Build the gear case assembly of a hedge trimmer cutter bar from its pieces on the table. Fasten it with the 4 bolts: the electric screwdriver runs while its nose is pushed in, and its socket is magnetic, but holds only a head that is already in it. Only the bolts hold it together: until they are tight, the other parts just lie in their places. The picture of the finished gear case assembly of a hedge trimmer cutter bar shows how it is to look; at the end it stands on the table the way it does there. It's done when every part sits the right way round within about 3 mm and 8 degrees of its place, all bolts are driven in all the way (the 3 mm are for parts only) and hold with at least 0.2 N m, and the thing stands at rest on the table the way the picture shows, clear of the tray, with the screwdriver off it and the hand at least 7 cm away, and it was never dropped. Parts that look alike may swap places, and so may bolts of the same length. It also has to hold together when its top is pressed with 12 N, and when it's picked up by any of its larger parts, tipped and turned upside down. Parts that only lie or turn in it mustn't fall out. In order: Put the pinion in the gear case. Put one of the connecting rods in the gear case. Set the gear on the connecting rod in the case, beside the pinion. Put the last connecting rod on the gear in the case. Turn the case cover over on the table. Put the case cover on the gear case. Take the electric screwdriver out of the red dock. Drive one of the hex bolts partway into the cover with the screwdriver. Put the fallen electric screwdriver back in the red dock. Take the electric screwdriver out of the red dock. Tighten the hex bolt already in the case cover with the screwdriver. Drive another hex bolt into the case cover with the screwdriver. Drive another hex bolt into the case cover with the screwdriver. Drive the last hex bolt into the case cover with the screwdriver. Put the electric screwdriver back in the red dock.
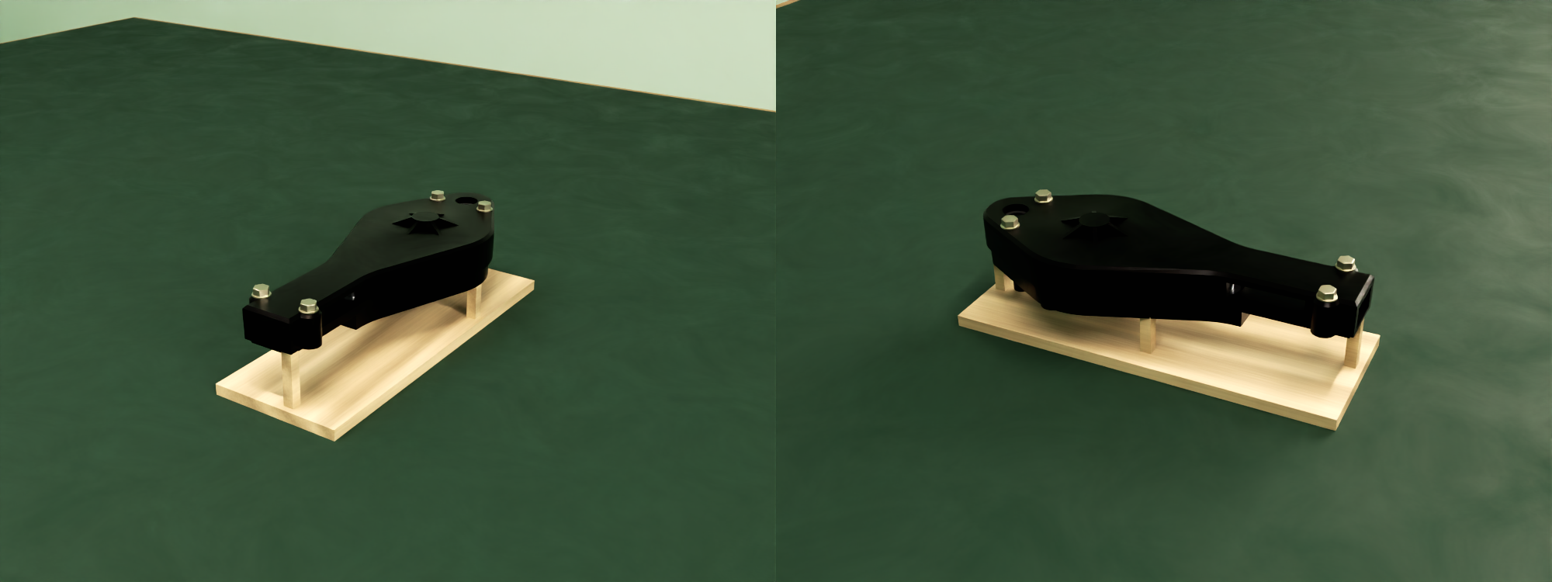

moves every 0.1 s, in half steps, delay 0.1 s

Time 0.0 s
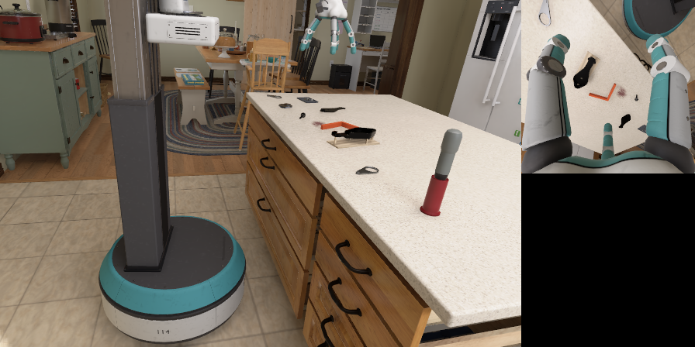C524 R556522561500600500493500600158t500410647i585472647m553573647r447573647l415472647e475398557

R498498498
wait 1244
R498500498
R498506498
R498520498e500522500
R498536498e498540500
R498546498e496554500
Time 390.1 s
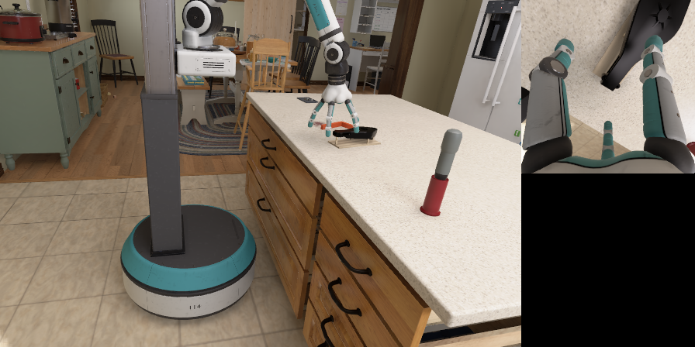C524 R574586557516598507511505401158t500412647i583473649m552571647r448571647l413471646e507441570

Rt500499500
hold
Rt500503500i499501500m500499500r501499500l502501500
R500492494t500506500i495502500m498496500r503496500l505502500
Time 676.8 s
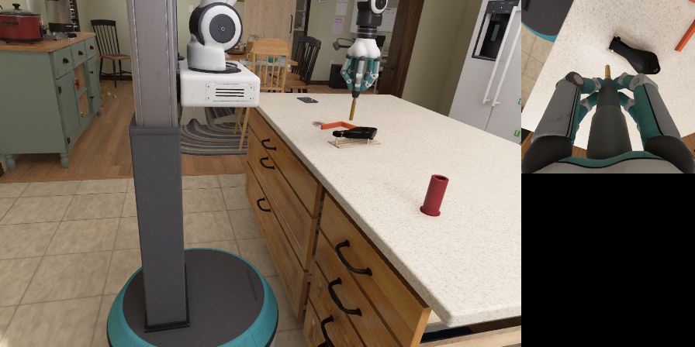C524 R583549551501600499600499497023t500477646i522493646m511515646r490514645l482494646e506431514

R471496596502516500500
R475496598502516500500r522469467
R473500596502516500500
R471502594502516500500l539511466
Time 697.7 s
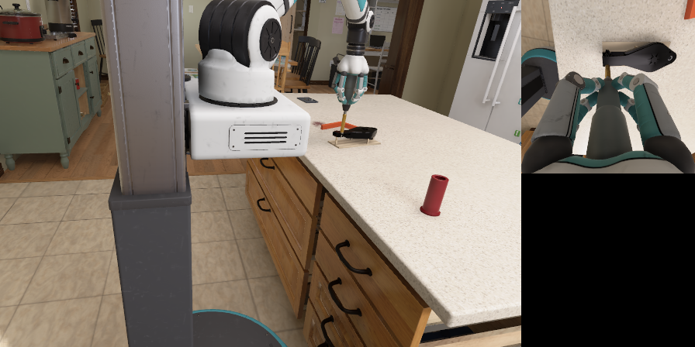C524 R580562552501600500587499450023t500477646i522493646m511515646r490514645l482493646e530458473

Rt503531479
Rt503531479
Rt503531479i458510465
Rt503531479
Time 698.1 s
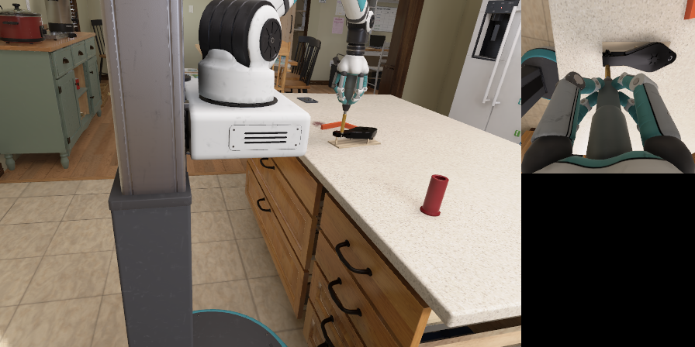C524 R580562552501600500587499450023t500477646i522493646m511515646r490514645l482493646e530458473

Rt503531479
Rt503531479i458510466
Rt503531479
Rt503531479
Rt503531479
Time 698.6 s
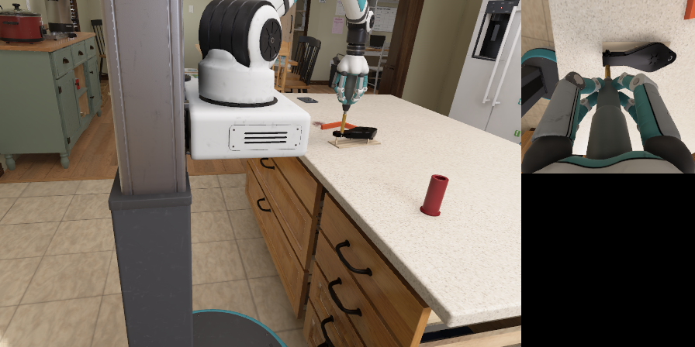C524 R580562552501600500587499450023t500477646i522493646m511515646r490513645l482493646e530458473

Rt503531479
Rt503531479l537510468
Rt503531479
Rt503531479i458510465
Rt503531479r521472472
Rt503531479
Rt503531479
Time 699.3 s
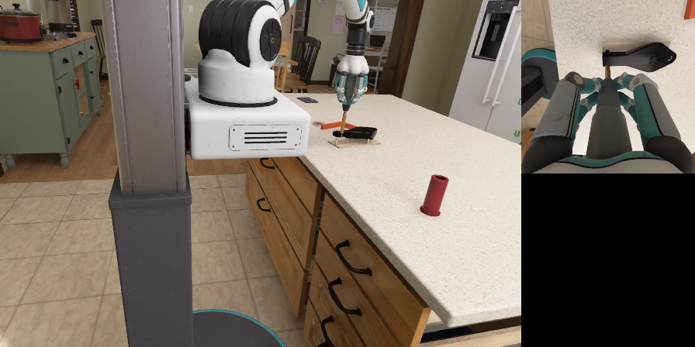C524 R580562552501600500587499450023t500477646i522493646m511515646r490514645l482493645e530458473

Rt503531479
Rt503531479
Rt503531479
Rt503531479
Rt503531479i458509466
Rt503531479
Rt503531479
Rt503531479i457510465
Rt503531479
R500502498t503531479i458509466
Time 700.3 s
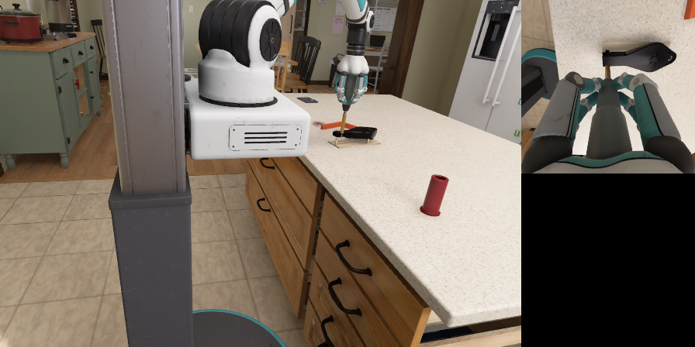C524 R580562552501600500587499450023t500477646i521493646m511515646r490514645l482494646e530458473

R500504496t503531479
R500506496t503531479i457510465
R498508496t503531479
R498510496t503531479i458509466
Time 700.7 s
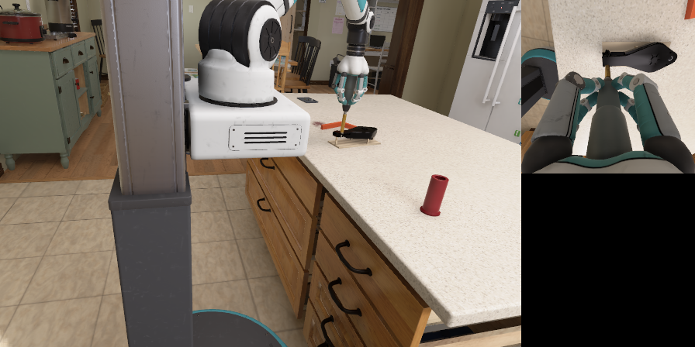C524 R580563552501600500587499450023t500477646i521493646m511515646r490514645l482494645e530458473

Rt503531479r520472472l538509468
Rt503531479i459510467
R498506498t503531479i458511466l538507468
Rt503531479i459511466r519471472
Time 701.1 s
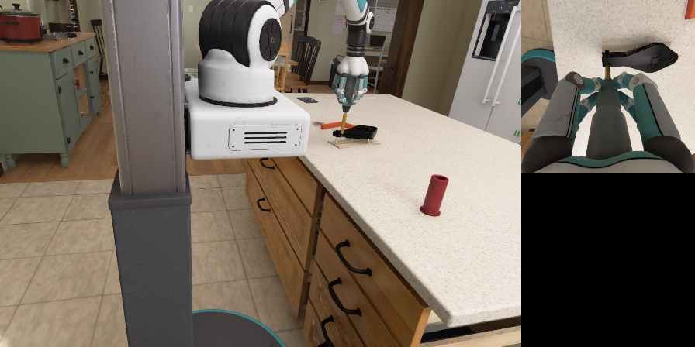C524 R580563552502600500587499450023t500477646i521492646m512515646r491514645l482495645e530459473

R498506496t503531479
Rt503531479i459512466
R498504496t503531479
R498500496t503531479l538506468
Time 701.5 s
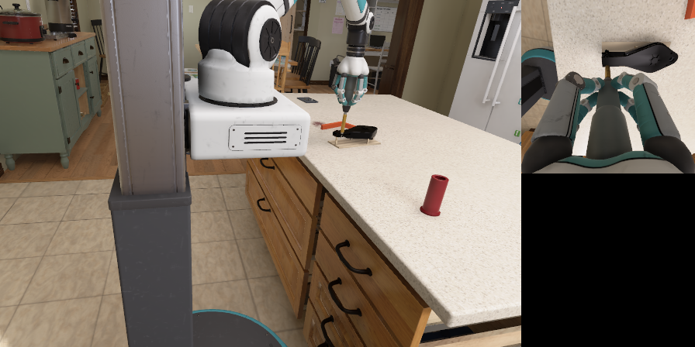C524 R580563552502600500587499450023t500477646i521492646m511515646r491514645l482495645e530459473

Rt503531479
R500500498t503531479r518471472
Rt503531479
Rt503531479i459513465
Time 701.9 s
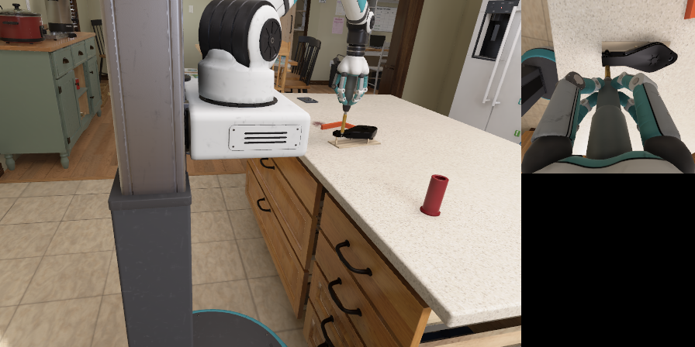C524 R580563553502600500587499450023t500477646i521492646m511515646r491514645l482494645e530459473

Rt503531479
Rt503531479i458513465m479465466
Rt503531479l538506468
Rt503531479
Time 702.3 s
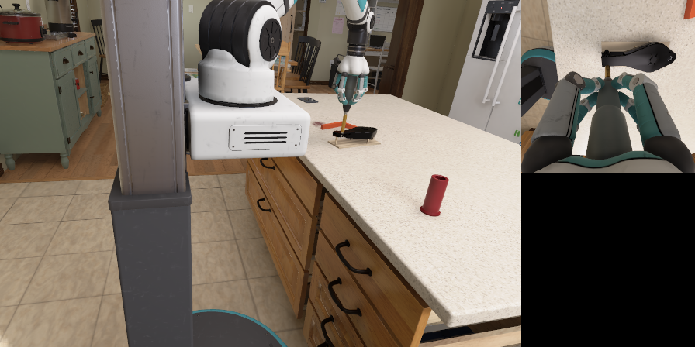C524 R580563552502600500587499450023t500477646i521492646m511515646r491514645l482494645e530459473

Rt503531479i459513465
Rt503531479
Rt503531479
Rt503531479i458512465
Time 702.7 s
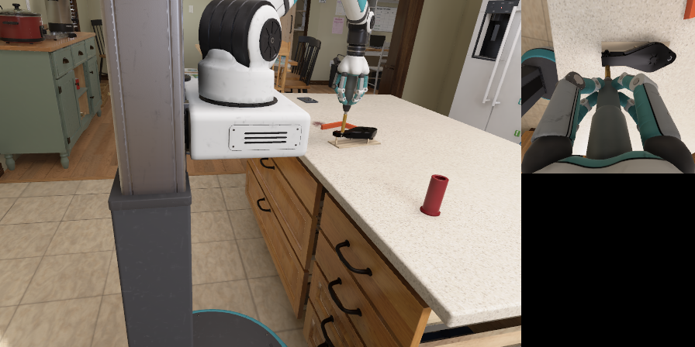C524 R580563552502600500587499450023t500477646i522493646m511515646r490514645l482493645e530459473

Rt503531479r519471473
Rt503531479m480464466
R498502496t503531479i457511464l538508469
Rt503531479
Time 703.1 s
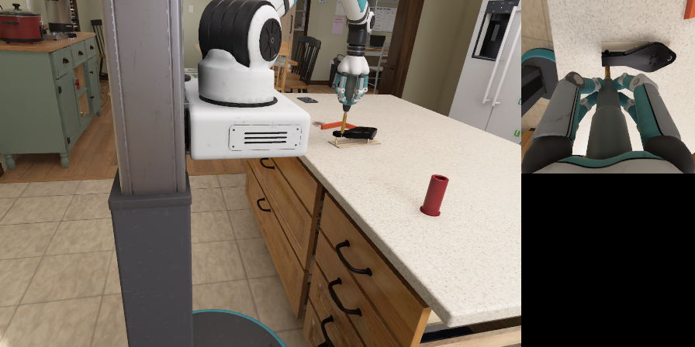C524 R580563552501600500587499450023t500477646i521494646m510515646r489513645l482492646e530459473

Rt503531479r520472473
Rt503531479i458511465l538509469
Rt503531479
Rt503531479i458510465
Rt503531479
Rt503531479l537510469
Rt503531479r520473473
Rt503531479
Rt503531478i457510464
Rt503531478r521473473
Rt503531479i457510465m481463466
Rt503531479i458509465
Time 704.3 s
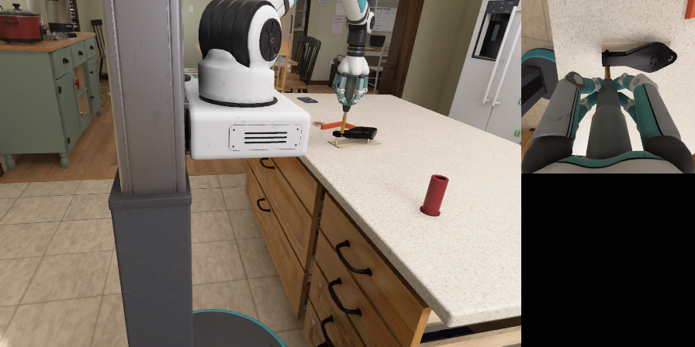C524 R580563552501600500587499450023t500477646i521494646m510515646r489513645l482493646e530458473

Rt503531479l537511469
Rt503531479
Rt503531479
Rt503531479
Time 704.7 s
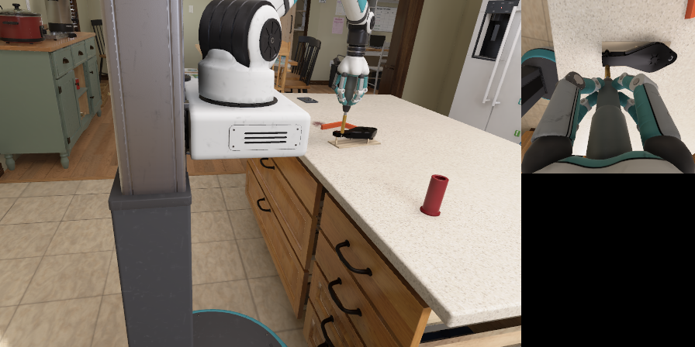C524 R580563552501600500587499450023t500477646i521493646m511515646r490513645l482493646e530458473

Rt503531479
Rt503531479
Rt503531479i458509466
Rt503531479
Rt503531479
Rt503531479i458509465
Rt503531479
Rt503531479r521473473
Rt503531479i458509466
Rt503531479
Rt503531479
Rt503531479
Rt503531479
Rt503531479
Rt503531479
Rt503531479
Rt503531479i458508466
Rt503531479
Rt503531479
Rt503531479
Rt503531479l537511469
Rt503531479
Rt503531479
Rt503531479
Rt503531479
Rt503531479r521474474
Rt503531479
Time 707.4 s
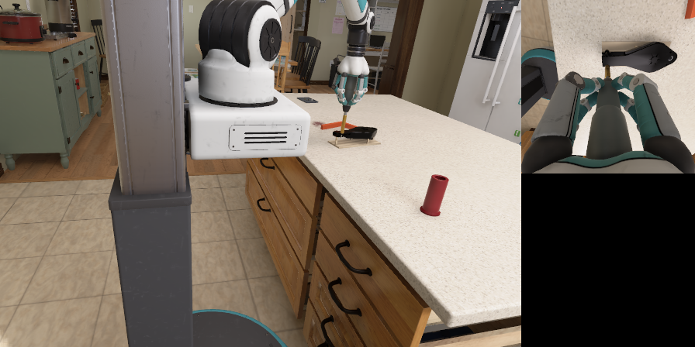C524 R580563552501600500587499450023t500477646i521493646m511515646r490513645l482493646e530459473

Rt503531479
Rt503531479
Rt503531479
Rt503531479
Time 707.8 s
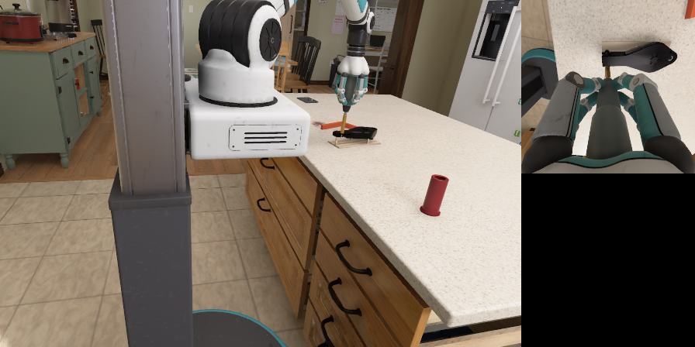C524 R580563552501600500587499450023t500477646i521493646m511515646r490514645l482494646e530459473

Rt503531479
Rt503531479
Rt503531479
Rt503531479
Rt503531479
Rt503531479
Rt503531479
Rt503531479
Rt503531479r520473474
Rt503531479l537510469
Rt503531479
Rt503531479i458509466
Rt503531479
Rt503531479
Rt503531479
Rt503531479
Rt503531479
Rt503531479
Rt503531479
Rt503531479
Rt503531479
Rt503531479
Rt503531479
Rt503531479l537509469
Rt503531479
Rt503531479
Rt503531479
Rt503531479
Rt503531479
Rt503531479
Rt503531479
Rt503531479
Rt503531479
Rt503531479i459510467
Rt503531479r519473474
Rt503531479i458510466
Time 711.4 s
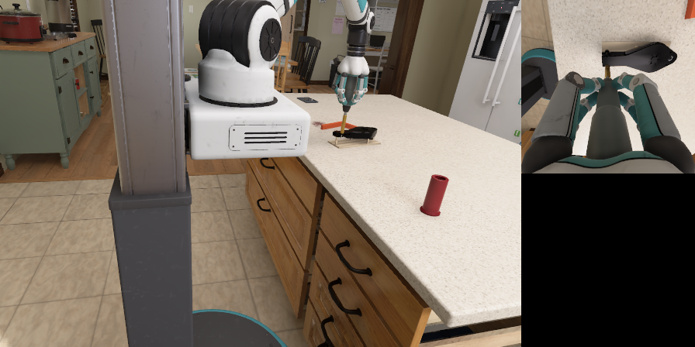C524 R580563552501600500587499450023t500477646i521493646m511515646r490514645l482493646e530458473

Rt503531479
Rt503531479
Rt503531479
Rt503531479
Rt503531479
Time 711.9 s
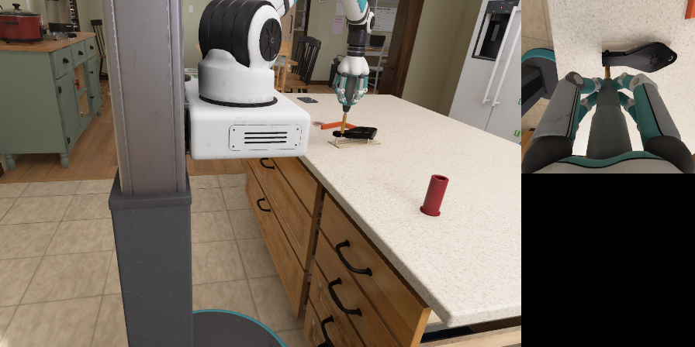C524 R580563552501600500587499450023t500477646i521493646m511515646r490513645l482493646e530458473

Rt503531479
Rt503531479
Rt503531479
Rt503531479i458509466
Rt503531479r520474474
Rt503531479
Rt503531479
Rt503531479
Rt503531479
Rt503531479
Rt503531479
Rt503531479
Rt503531479
Rt503531479
Rt503531479
Rt503531479
Rt503531479
Rt503531479l537510469
Rt503531479
Rt503531479
Rt503531479r520474475
Rt503531479
Rt503531479
Rt503531479
Rt503531479
Rt503531479
Rt503531479
Rt503531479
Rt503531479
Rt503531479
Rt503531479
Rt503531479
Rt503531479
Rt503531479
R498498498t503531479
R498496498t503531479
R498494498t503531479
R498492498t503531479
R496490496t503531479
Rt503531479
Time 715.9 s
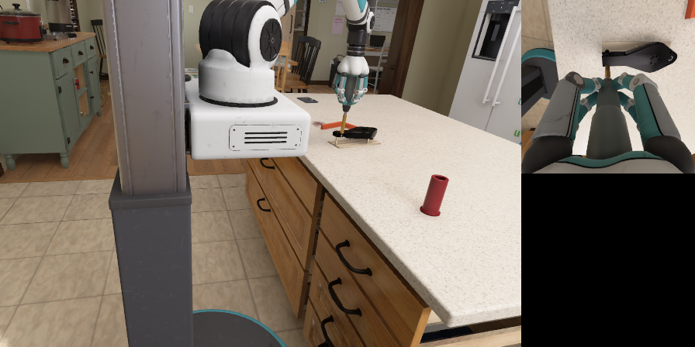C524 R580563552501600500587499450023t500477646i521493646m511515646r490513645l482493646e530458473

R498490498t503531479i458508466
R498490498t503531479
R498490498t503531479
R498490498t503531479
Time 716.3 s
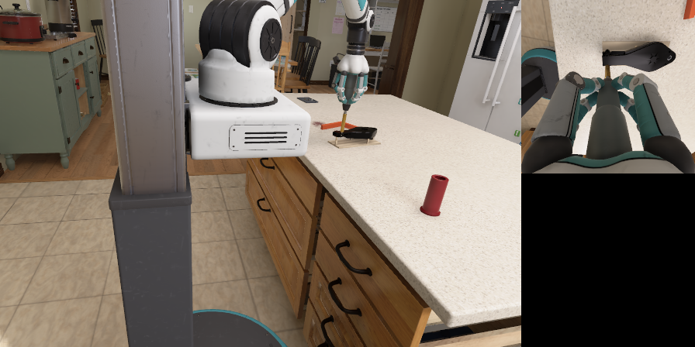C524 R580562552502600500587499450023t500477646i521493646m511515646r490513645l482493646e530457472

R498490498t503531479
R500490498t503531479
R500492498t503531479
R500494496502500502500t503531479
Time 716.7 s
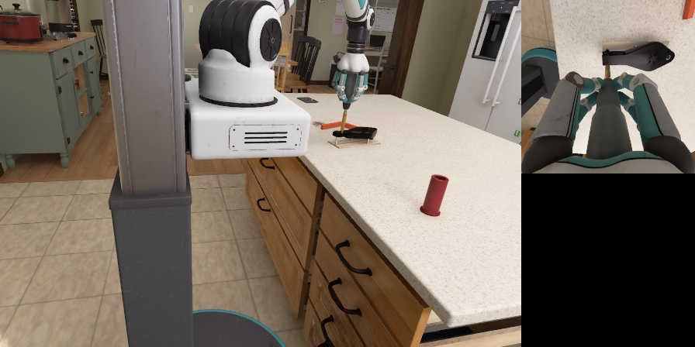C524 R580560552502600500587499450023t500477646i521493646m511515646r490513645l482493646e529457472

R498494496t503531479
Rt503531479
Rt503531479
R498496498t503531479
Rt503531479
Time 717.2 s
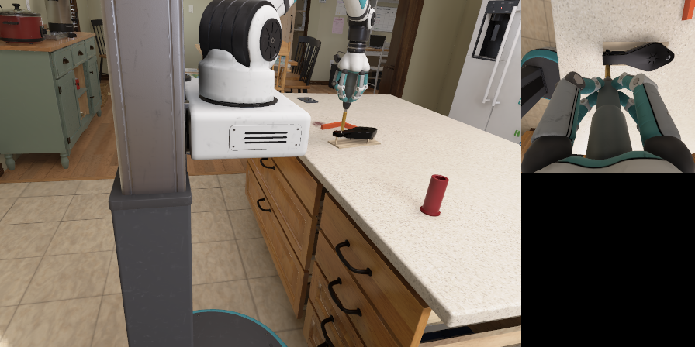C524 R580560552501600501587500450023t500477646i521493646m511515646r490513645l482493646e530457472

Rt503531479
Rt503531479
Rt503531479
Rt503531479
Rt503531479
Rt503531479
Rt503531479
Rt503531479
Rt503531479
Rt503531479
Rt503531479
Rt503531479
Rt503531479
Rt503531479
Rt503531479
Rt503531479
Rt503531479
Rt503531479
Rt503531479
Rt503531479
Rt503531479
Rt503531479
Rt503531479
Rt503531479r520475475
Rt503531479
Rt503531479
Rt503531479
Rt503531479
Rt503531479
Rt503531479
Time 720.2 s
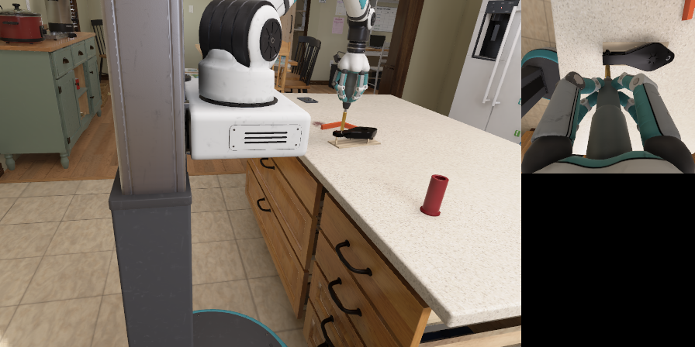C524 R580560552501600501587500450023t500477646i521493646m511515646r490514645l482493646e530457472

Rt503531479
Rt503531479
Rt503531479
Rt503531479
Rt503531479
Rt503531479
Rt503531479
Rt503531479
Rt503531479
Rt503531479r520474475
Rt503531479
Rt503531479
Rt503531479
Rt503531479
Rt503531479
Rt503531479
Rt503531479
Rt503531479
Rt503531479
Rt503531479
Rt503531479
Rt503531479m479464466
Rt503531479
Rt503531478i458509466
Rt503531479
Rt503531479l537510468
Rt503531479
Rt503531479
Rt503531479
Rt503531479
Rt503531479
Rt503531479
Rt503531479
Rt503531479
Rt503531479
Rt503531479
Rt503531479
Rt503531479
Rt503531479
Rt503531479
Rt503531479
Rt503531479
Rt503531479
Rt503531479
Rt503531479
Rt503531479
Rt503531479
Rt503531479
Rt503531479
Rt503531479
R498496500t503531479
R496496502t503531479
Rt503531479
R496494500t503531479
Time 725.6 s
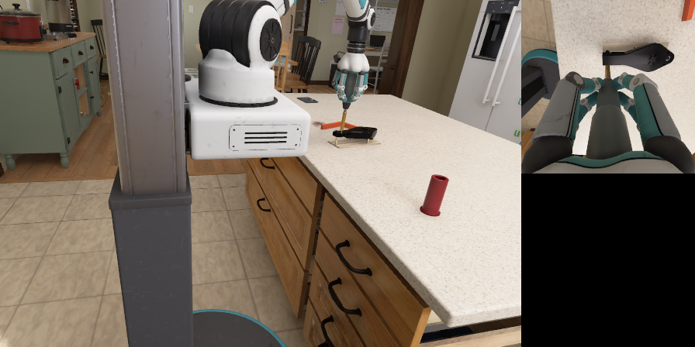C524 R579560553501600501587500450023t500477646i521493646m511515646r490514645l482493646e530457472

R496494502t503531479
Rt503531479
R498496500t503531479
Rt503531479
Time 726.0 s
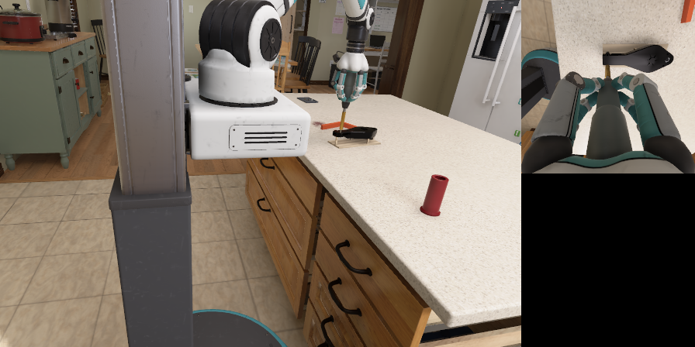C524 R579560554501600500587500450023t500477646i521493646m511515646r490514645l482493646e529458473

Rt503531479
Rt503531479
Rt503531479
Rt503531479
Rt503531479
Rt503531479
Rt503531479
Rt503531479
Rt504531479
Rt504531479
Rt504531479
Rt504531479
Rt504531479
Rt504531479
Rt504531479
Rt504531479
Rt504531479
Rt504531479
Rt504531479
Rt504531479
Rt504531479
Rt504531479
Rt504531479
Rt504531479
Rt504531479
Rt504531479
Rt504531479
Rt504531479
Rt504531479
Rt504531479
Rt504531479
Rt504531479
Rt504531479
Rt504531479
Rt504531479
Rt504531479
Rt504531479
Rt504531479
Rt504531479
Rt504531479
Rt504531479
Rt504531479
Rt504531479
Rt504531479
Rt504531479
Rt504531479
Rt504531479
Rt504531479
Rt504531479
Rt504531479
Rt504531479
Rt504531479
Rt504531479
Rt504531479
R498496498t504531479
Rt504531479
R498498498t504531479
Rt504531479
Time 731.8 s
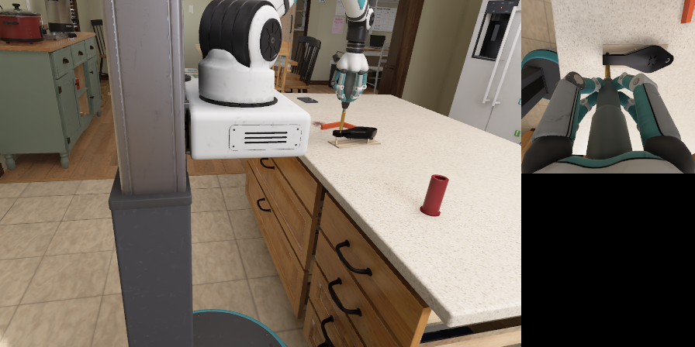C524 R579561554501600500587500450023t500477646i521493646m511515646r490514645l482493646e529458473

R498498498t504531479
Rt504531479
R498498498t504531479
R498498496t504531479
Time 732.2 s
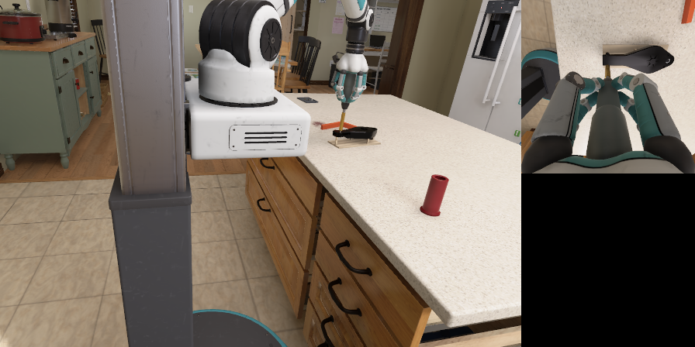C524 R579561554501600500587500450023t500477646i521493646m511515646r490514645l482493646e530458473

Rt504531479
Rt504531479
Rt504531479
Rt504531479
Rt504531479
Rt504531479
Rt504531479
Rt504531479
Rt504531479
Rt504531479
Rt504531479
Rt504531479
Rt504531479
Rt504531479
Rt504531479
Rt504531479
Rt504531479
Rt504531479
Rt504531479
Rt504531479
Rt504531479
Rt504531479
Rt504531479
Rt504531479m479465466
Rt504531479
Rt504531479
Rt504531479
Rt504531479
Rt504531479
Rt504531479
Rt504531479
Rt504531479
Rt504531479
Rt504531479
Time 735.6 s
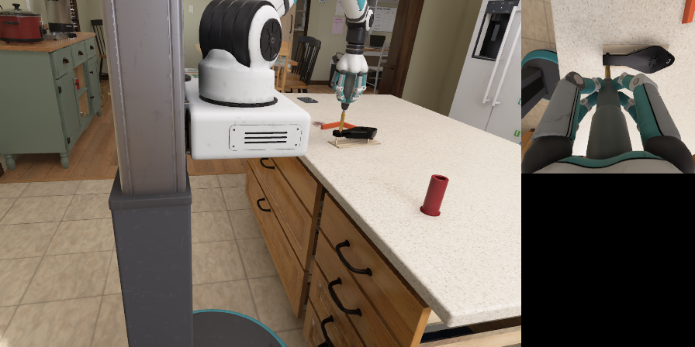C524 R579561554501600501587500450023t500477646i521493646m511515646r490514645l482493646e529458473

Rt504531479
Rt504531479
Rt504531479
Rt504531479
Rt504531479
Rt504531479
Rt504531479
Rt504531479
Rt504531479
Rt504531479r520474476
Rt504531479
Rt504531479
Rt504531479
Rt504531479
Rt504531479
Rt504531479
R500494496t504531479
Rt504531479
Rt504531479
R498494496t504531479
Rt504531479
Rt504531479
R498496498t504531479
Rt504531479
Rt504531479
Rt504531479
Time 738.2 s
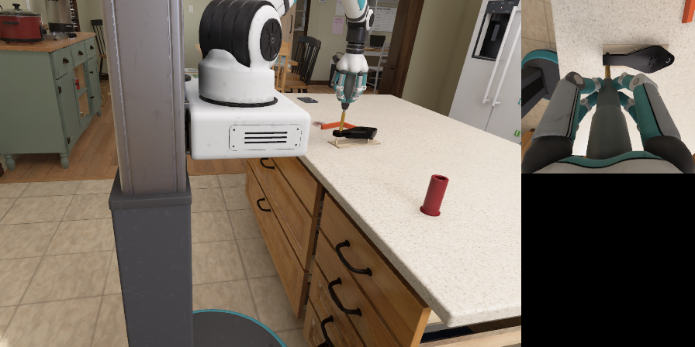C524 R579561554501600501587500450023t500477646i521493646m511515646r490514645l482493646e529458473

Rt504531479
Rt504531479
Rt504531479
Rt504531478
Rt504531479
Rt504531479
Rt504531479
Rt504531479
Rt504531479
Rt504531478
Rt504531478r520474475
Rt504531478
Rt504531479
Rt504531479
Rt504531479
Rt504531479
Rt504531479
Rt504531479
Rt504531479
Rt504531479
Rt504531479
Rt504531479
Rt504531479
Rt504531479
Rt504531478
Rt504531478
Rt504531478
Rt504531479
Rt504531479
Rt504531479
Rt504531478
Rt504531478
Rt504531478
Rt504531479
Rt504531479
Rt504531479
Rt504531478
Rt504531478
Rt504531478
Rt504531479
Rt504531479
Rt504531479
R498500496t504531478
R498506496t504531478l537510467
R498510498t504531479
R498512498t504531478
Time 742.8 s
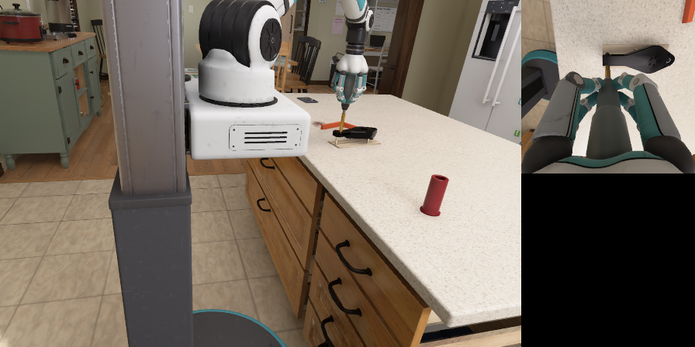C524 R579562554501600501587500450023t500477646i521493646m511515646r490514645l482493645e530458473

R498510496t504531479
R498508496t504531479
Rt504531479l537510468
R498508496t504531479
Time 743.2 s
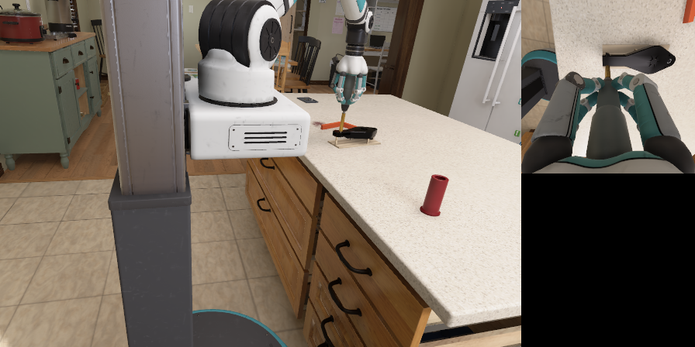C524 R579563554501600501587500450023t500477646i521493646m511515646r490514645l482493645e530459473

R498508496t504531479
Rt504531479
R498508496t504531479
Rt504531479
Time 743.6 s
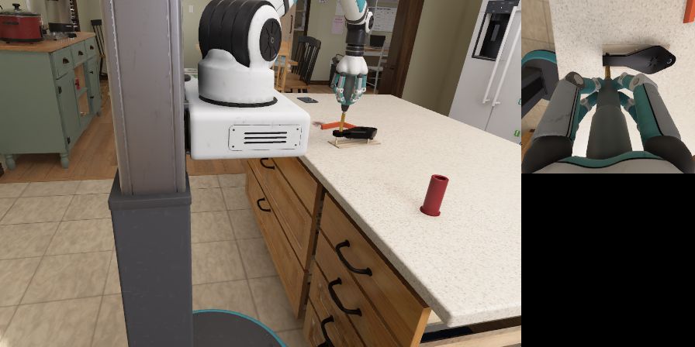C524 R579563554501600501587500450023t500477646i521493646m511515646r490514645l482493645e530459473

R498508496t504531479
Rt504531479
Rt504531479
Rt504531479
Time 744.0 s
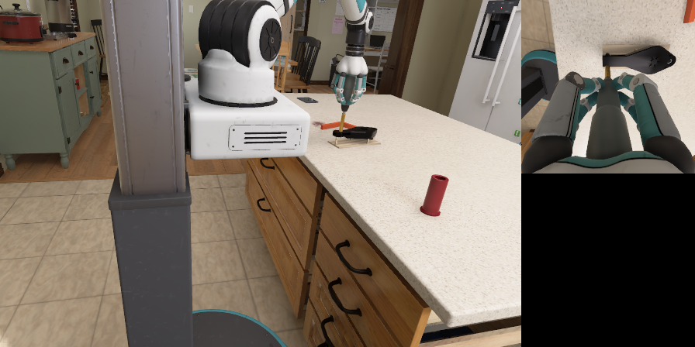C524 R579563554501600501587500450023t500477646i521493646m511515646r490514645l482493645e530459473

Rt504531479
Rt504531479
Rt504531479
Rt504531479
